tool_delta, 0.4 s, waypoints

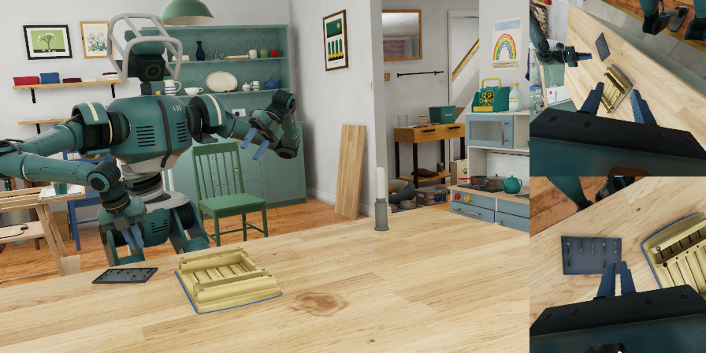R -364 346 1190, 17 92 35, 98 -21 8, 10. L -56 157 1470, -56 71 -43, 57 70 43, 48. Base. Camera 447, -1 16 99, 100 8 0

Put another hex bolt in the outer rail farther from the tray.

R486437499500548520500 L500500500
